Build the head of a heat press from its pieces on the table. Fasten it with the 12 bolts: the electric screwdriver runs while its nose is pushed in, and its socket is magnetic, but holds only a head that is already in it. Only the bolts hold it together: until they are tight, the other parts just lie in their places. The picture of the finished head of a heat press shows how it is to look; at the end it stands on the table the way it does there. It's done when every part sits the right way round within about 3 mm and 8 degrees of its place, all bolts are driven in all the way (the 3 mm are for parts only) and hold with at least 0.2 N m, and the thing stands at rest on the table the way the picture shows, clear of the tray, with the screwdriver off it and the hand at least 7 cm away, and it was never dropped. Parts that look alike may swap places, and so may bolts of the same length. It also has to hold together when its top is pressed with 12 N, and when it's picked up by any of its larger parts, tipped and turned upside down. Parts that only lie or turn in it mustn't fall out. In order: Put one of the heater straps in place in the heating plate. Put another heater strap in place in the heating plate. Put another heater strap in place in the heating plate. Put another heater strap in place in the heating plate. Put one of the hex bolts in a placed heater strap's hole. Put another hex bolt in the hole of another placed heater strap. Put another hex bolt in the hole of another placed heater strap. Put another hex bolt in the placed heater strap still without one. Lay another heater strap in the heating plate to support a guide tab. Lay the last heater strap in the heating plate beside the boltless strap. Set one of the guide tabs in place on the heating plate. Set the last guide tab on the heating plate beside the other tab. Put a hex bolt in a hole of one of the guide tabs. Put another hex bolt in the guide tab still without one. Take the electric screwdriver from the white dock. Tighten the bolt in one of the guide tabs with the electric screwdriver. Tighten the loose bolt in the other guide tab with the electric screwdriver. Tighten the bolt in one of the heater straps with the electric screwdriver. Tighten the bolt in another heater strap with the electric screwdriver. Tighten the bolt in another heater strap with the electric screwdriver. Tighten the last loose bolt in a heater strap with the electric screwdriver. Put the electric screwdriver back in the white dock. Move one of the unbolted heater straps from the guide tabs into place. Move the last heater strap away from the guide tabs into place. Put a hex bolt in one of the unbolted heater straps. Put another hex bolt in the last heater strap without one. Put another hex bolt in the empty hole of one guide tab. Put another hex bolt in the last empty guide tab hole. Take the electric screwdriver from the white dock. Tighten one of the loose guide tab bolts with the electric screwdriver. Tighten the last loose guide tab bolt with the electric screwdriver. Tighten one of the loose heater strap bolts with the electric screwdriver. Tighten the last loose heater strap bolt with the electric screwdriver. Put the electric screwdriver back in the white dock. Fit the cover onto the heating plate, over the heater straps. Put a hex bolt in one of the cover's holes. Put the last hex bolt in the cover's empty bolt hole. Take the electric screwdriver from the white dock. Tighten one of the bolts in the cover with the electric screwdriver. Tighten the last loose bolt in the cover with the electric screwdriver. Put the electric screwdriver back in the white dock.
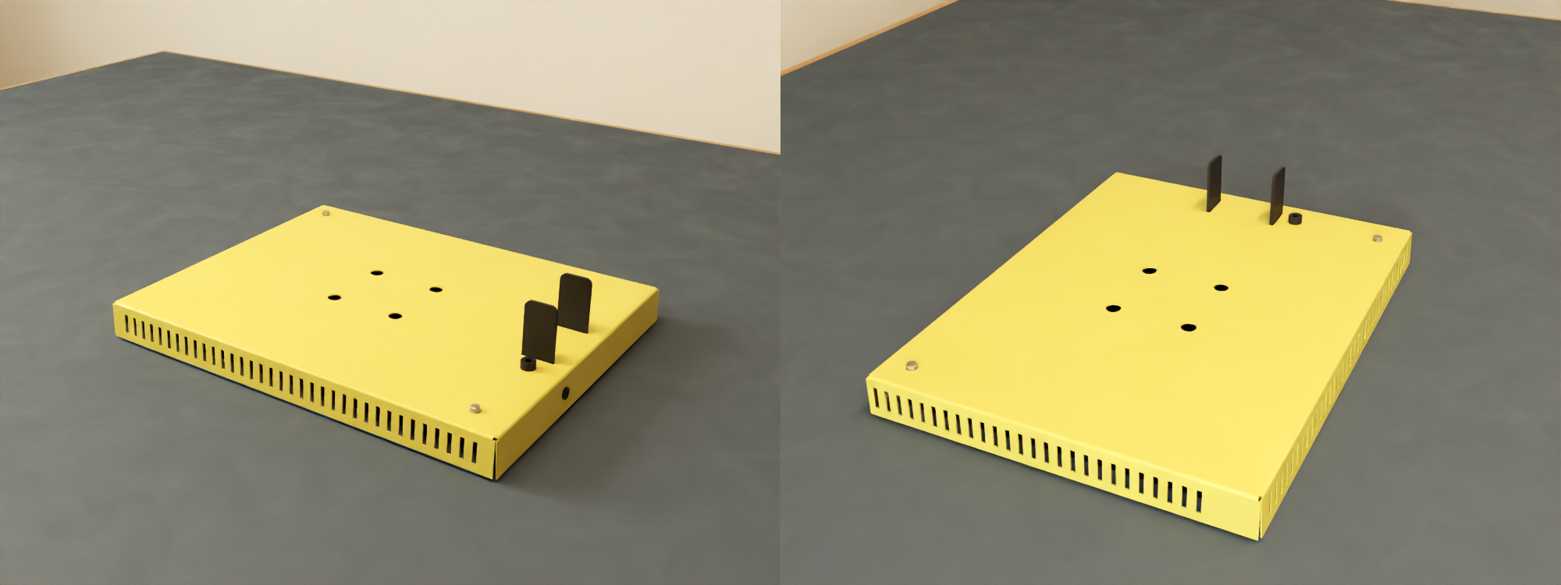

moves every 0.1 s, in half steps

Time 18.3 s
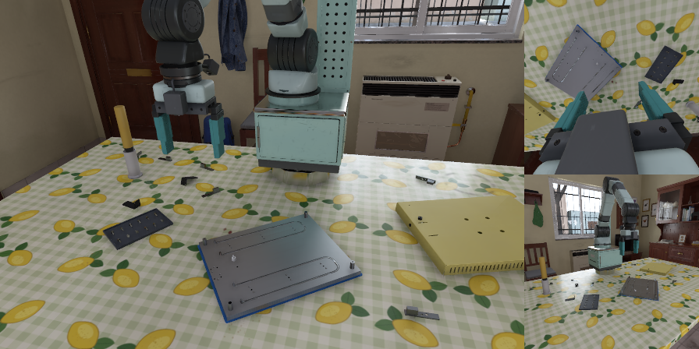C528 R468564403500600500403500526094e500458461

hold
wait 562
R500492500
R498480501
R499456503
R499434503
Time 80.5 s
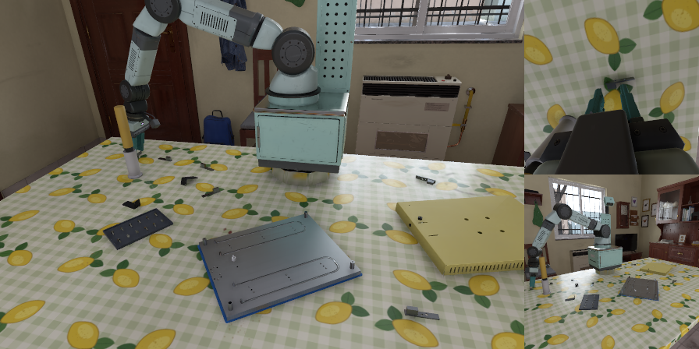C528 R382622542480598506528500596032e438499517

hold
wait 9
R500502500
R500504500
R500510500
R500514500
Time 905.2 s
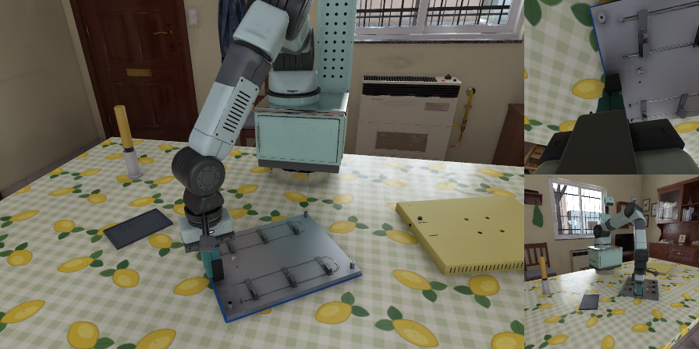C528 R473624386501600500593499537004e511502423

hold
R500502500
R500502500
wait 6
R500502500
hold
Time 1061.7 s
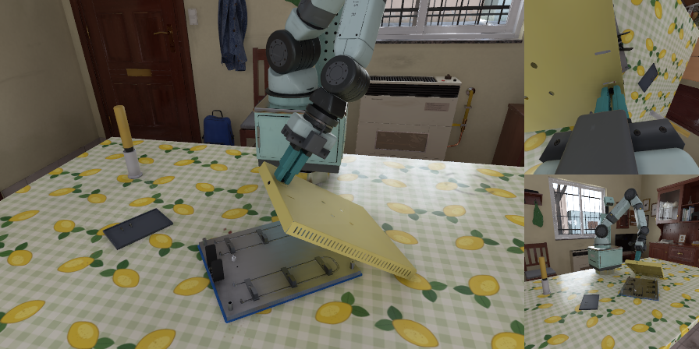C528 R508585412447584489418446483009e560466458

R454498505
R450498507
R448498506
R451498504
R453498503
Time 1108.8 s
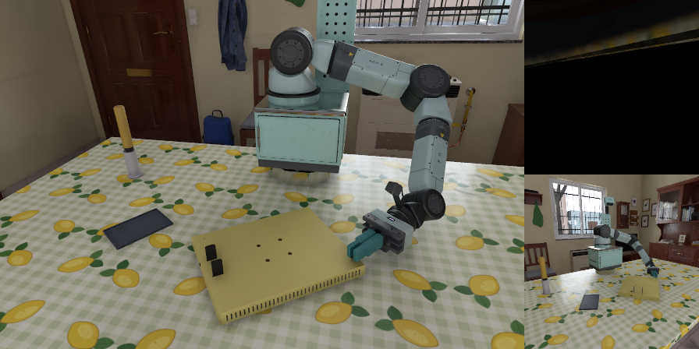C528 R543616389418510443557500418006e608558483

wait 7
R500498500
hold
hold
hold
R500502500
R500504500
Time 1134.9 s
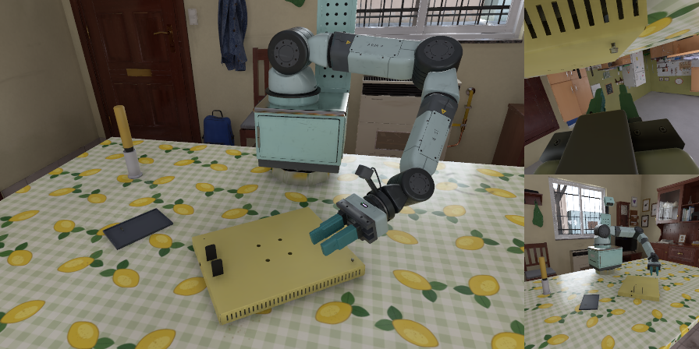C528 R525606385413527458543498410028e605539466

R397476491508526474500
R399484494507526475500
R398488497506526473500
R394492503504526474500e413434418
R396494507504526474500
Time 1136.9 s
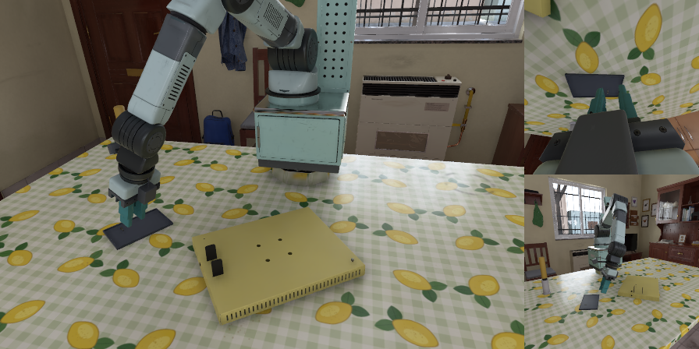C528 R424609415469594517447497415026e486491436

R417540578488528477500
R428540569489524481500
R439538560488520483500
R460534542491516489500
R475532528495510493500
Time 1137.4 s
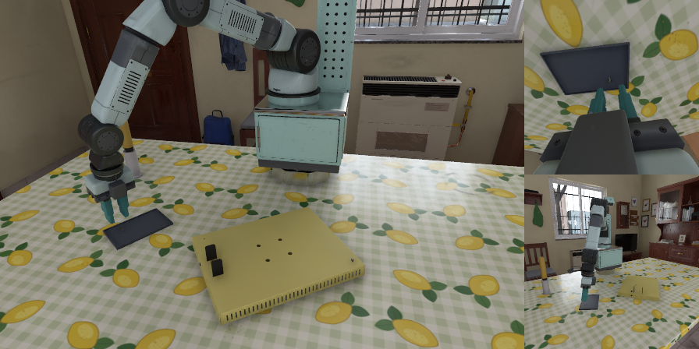C528 R407619432488599512430500428026e460498452

R491526510498504496500
R497520503
R500512500
R499506498
hold
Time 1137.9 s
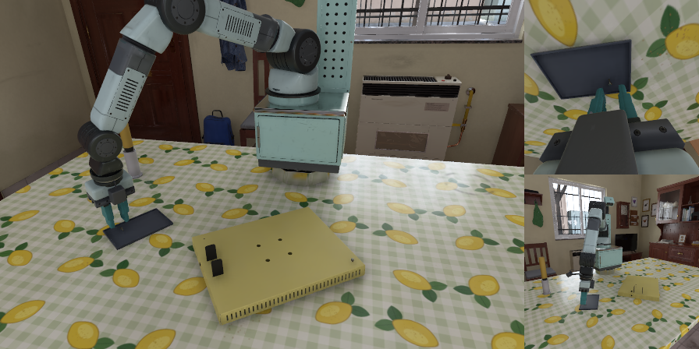C528 R406623433489599511429500429026e457502453

R500502500
hold
hold
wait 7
R500500500500500500488
R501504502
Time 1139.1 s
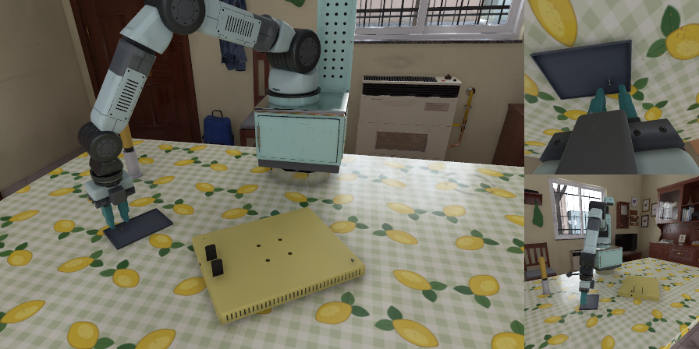C528 R406624433489599511429500429019e457502452

R499508503e502504495
R499510503
R499512503
R499512503
R499512503
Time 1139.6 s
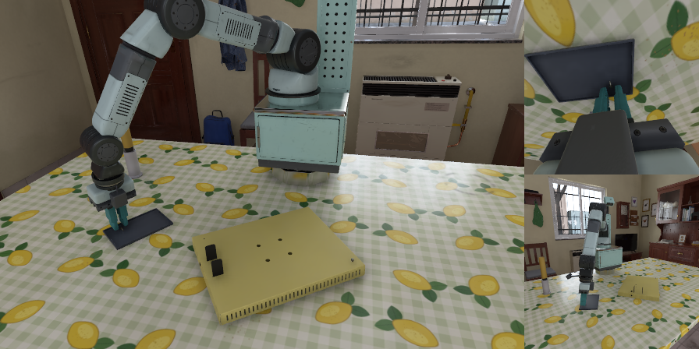C528 R406626434489599511429500429014e457504452

R498510501
R498508501500498500500
R498506501
hold
R500504500500500500486
hold
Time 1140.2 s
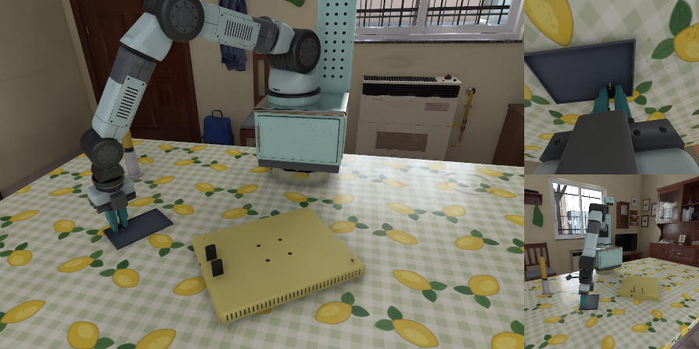C528 R405628434489599511430500429014e456505452

hold
R498504501498500501500
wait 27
R500502500
R500498500
R500494500
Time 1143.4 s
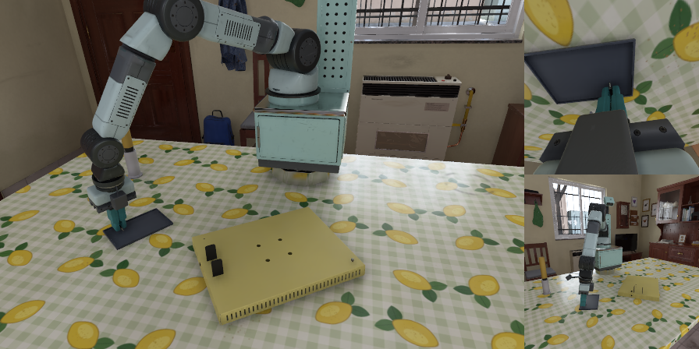C528 R405628434489599511430500429006e456505452

R502488499500502500500
R505482498497508503500
R510476493493516505500
R516468486487528510500
R523462483482542514500
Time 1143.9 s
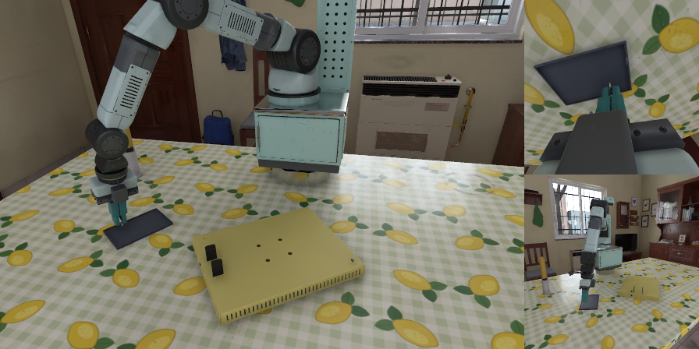C528 R408621432485599506420492441006e460499452

R532460479475554518500
R536460478469562518500
R540464476464566518500
R540468476463566514500
R542474477458566510500
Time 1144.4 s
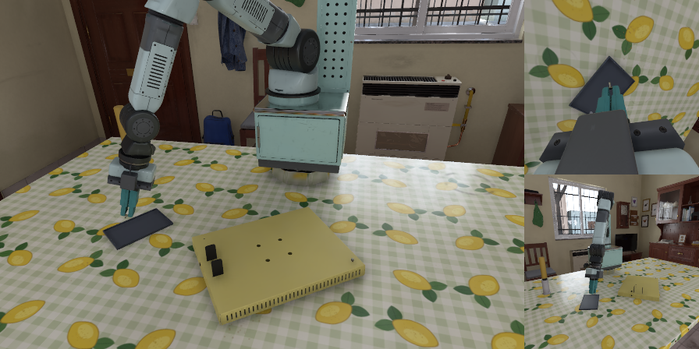C528 R417613427471595492405470491006e471486449

R541478480459562505500
R542482481459562501500
R544484481459562496500
R544488485463560490500
R544490487465560485500e476486539
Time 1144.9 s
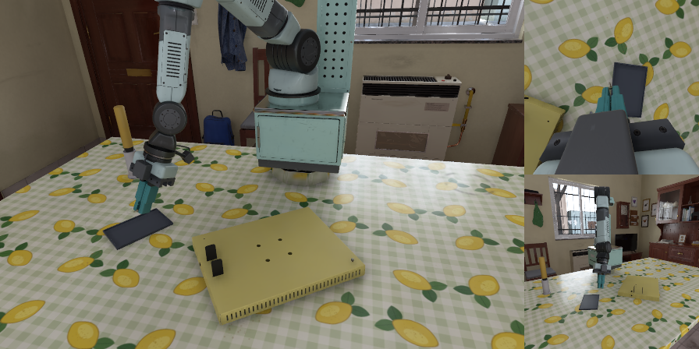C528 R428608422462590478418478552006e471479456

R546494486463560477500
R547496488457558473500
R546496486450554465500
R545496482441546461500
R544496481435542452500
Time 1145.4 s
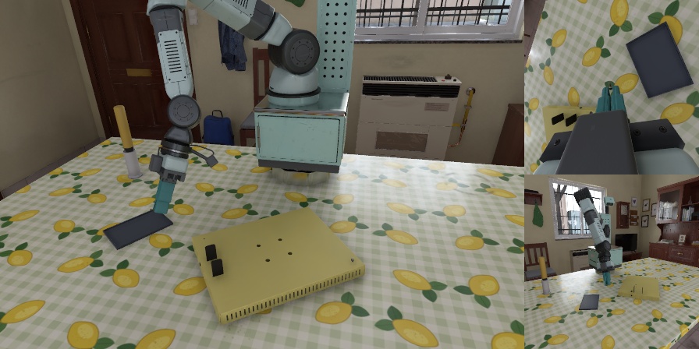C528 R439607419471587460454524585006e453482478

R547492482433540449500
R547490483436538439500
R548490485440534428500
R549494487448532416500
R552498488455528408500
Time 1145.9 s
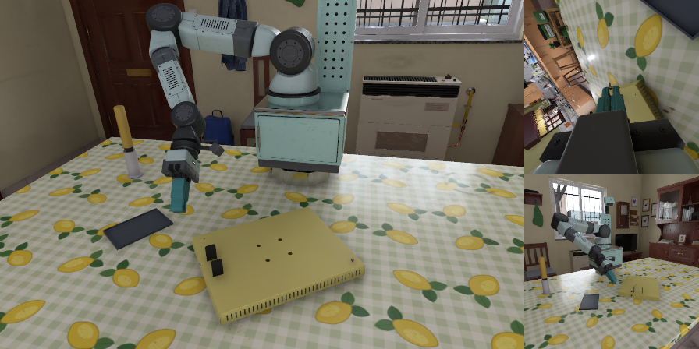C528 R451605415495566425514575565006e434517521

R553502492464520404500
R554506494469516400500
R553510496477510399500
R552514499482506394500
R545518502488502403500
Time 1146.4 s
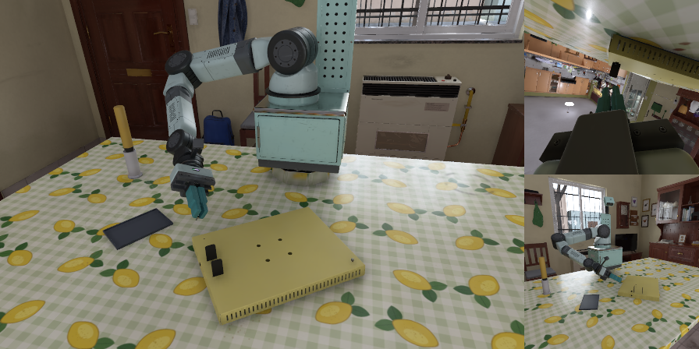C528 R464606413528534410580544542006e438551539

R538522503492498414500
R528524503495496434500
R519524503497496458500
R509522500499498478500
R504518500
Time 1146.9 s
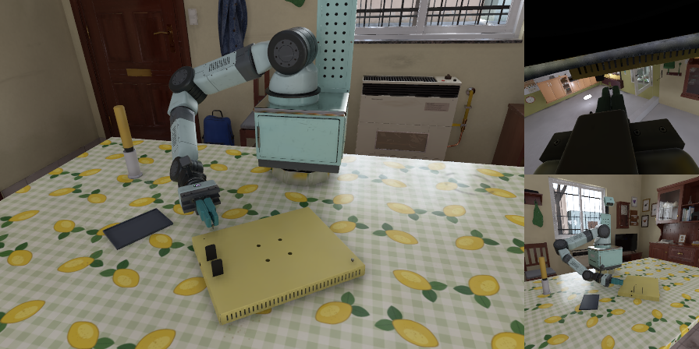C528 R470612414542510410591500542006e441563536

R500514500
R500510500500500500500
R500506500
hold
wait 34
R497500499
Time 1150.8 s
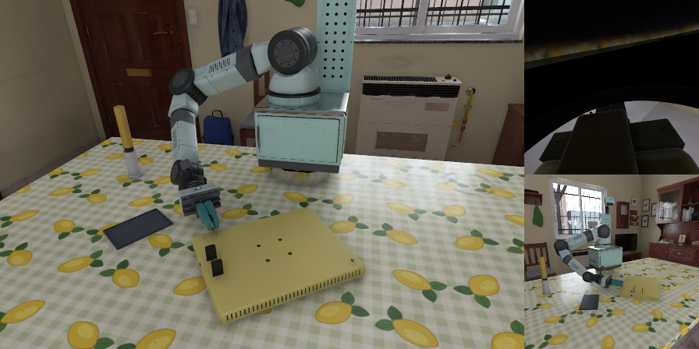C528 R470614414542510410591500542006e441564536

R493502494
R486502493
R481504491
R478506490
R480506489
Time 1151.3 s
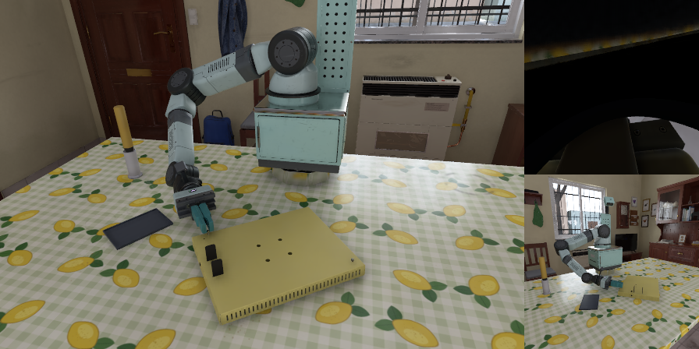C528 R467615412542510410591500542006e440563533

R483506492
R491506495
hold
hold
hold
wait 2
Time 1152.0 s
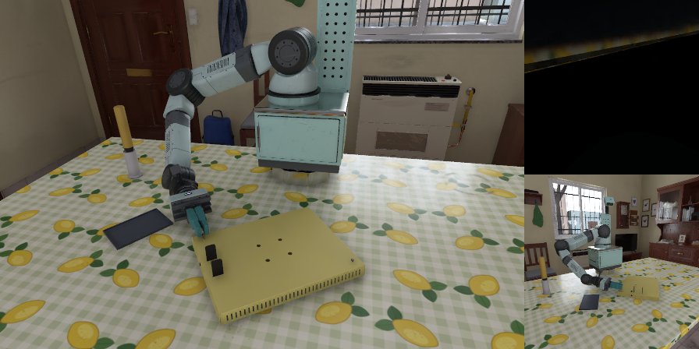C528 R465616411542510410591500542006e439564531

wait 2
R500502500
hold
R502502499
R500502500
R500502500
R500502500
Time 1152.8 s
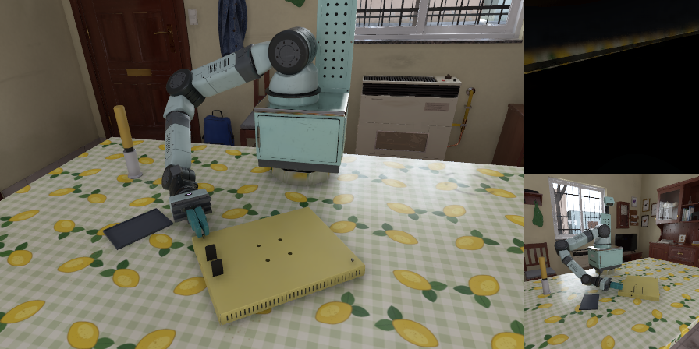C528 R465616411542510410591500542006e440564531

R500502500
hold
R500502500
R500504500
hold
hold
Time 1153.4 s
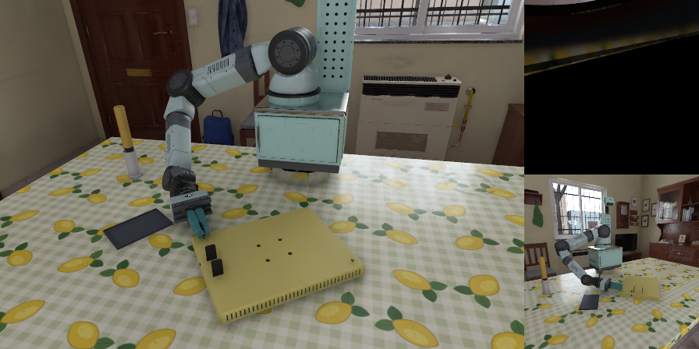C528 R465617411542510410591500542006e440564531

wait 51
R500502500
hold
R500504500
R502504499
hold
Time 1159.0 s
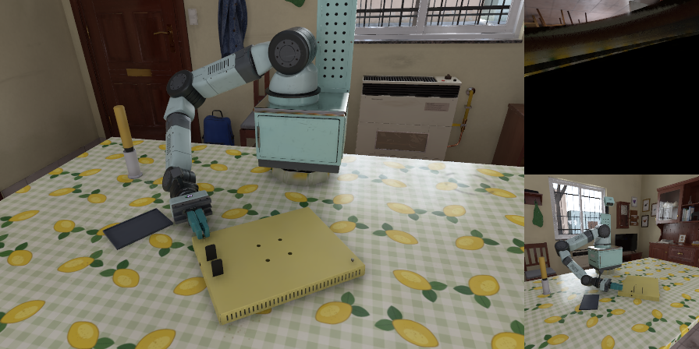C528 R465618411542510410591500542006e440565531

R501502502
R500502500
R501502497
hold
R500500500
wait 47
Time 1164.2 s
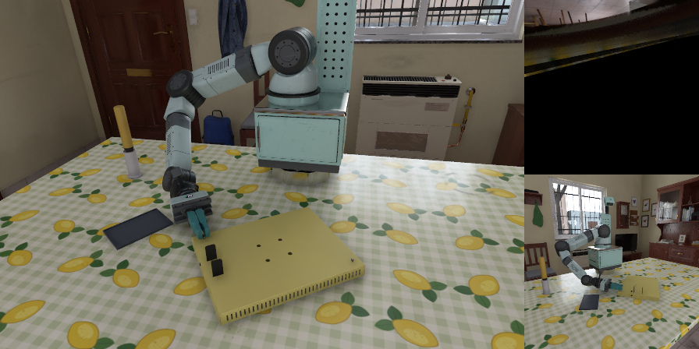C528 R465618411542510410591500542006e440565531

R500500500500500500522
hold
hold
hold
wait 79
R500498500
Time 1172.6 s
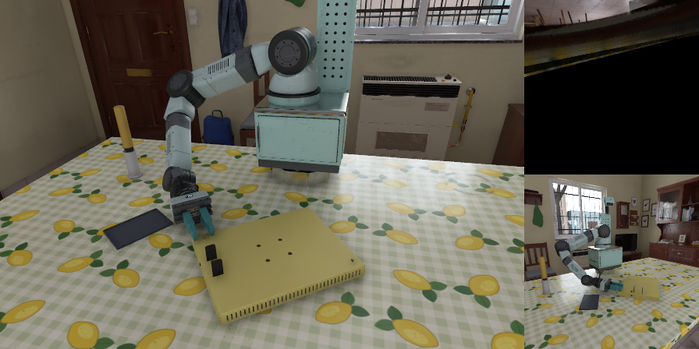C528 R465618411542510410591500542028e440565531

R500494500
R500488500
R496478502
R489460505503504503500
R475434509508506508532
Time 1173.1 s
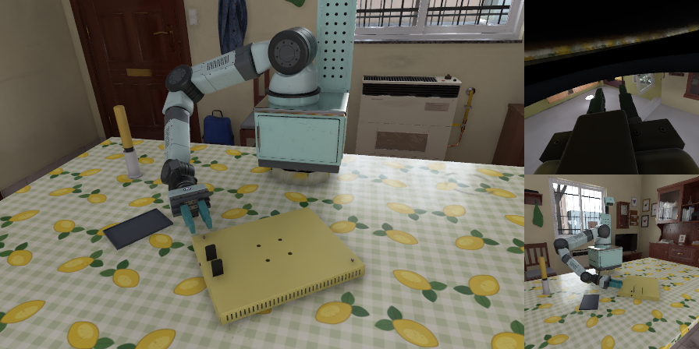C528 R464611412540512409591501541028e439561533

R455400518512510512500
R439370525518514516500
R428358534524516520500
R419354540528518523500
R418372547529518520500
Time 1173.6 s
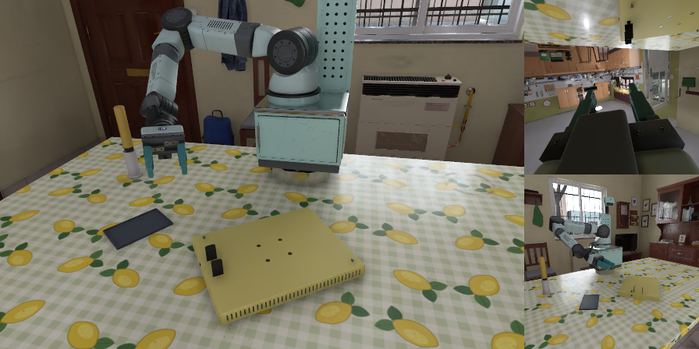C528 R447578420524535410595509529060e439520542

R422394550530518518500
R421410553530516518500
R418420558531516517500
R421434563533514516500e594356450
R425444568532514514500
